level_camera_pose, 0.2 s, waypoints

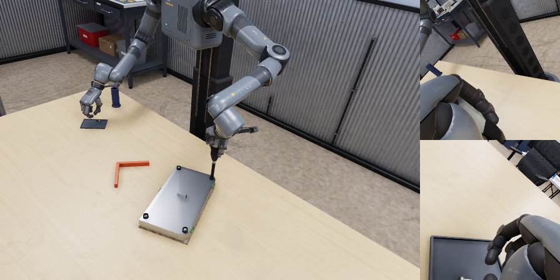R -498 815 1292, -1 100 -3, -53 -3 -84, 3, tips 17 33 107, 25 60 109, 6 44 75, -13 40 66. L 89 672 895, 1 100 3, 32 3 -95, 22, tips 16 -29 123, 25 -65 123, 6 -71 124, -14 -43 57. Base. Camera 848, 5 57 82, 100 -9 0
R375704573499600497447497416003t500500500i500500500m500500500r500500500 L522668474501600503532503405022t500500500i500500500m500500500r500500500 B500500500

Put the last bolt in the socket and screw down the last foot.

L522666474501600503532503405007t503468487i501511497m499522492
